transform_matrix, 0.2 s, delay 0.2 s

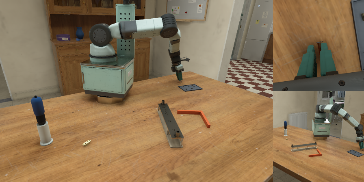R -409 429 34, -17 29 -94, 86 50 0, 13. Camera 911 387 472, -89 -21 -40, -24 97 2
matrix: -0.473 0.864 -0.172 -0.409 0.813 0.504 0.293 0.429 0.340 -0.002 -0.941 0.034; gripper: 0.013

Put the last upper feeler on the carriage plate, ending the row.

matrix: -0.480 0.860 -0.175 -0.409 0.809 0.511 0.291 0.429 0.339 -0.002 -0.941 0.025
